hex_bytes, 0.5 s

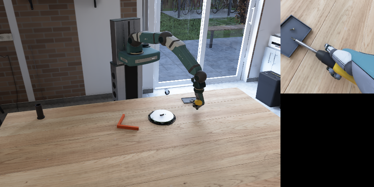R 331 778 1334, -60 80 4, 80 60 -5, 0, tips 64 96 79, 21 37 79, 5 34 75. Base. Camera 803, 0 45 90, 100 1 0

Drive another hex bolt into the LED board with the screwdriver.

91F7D683B801819821FFF800800800800800800800800800800800800
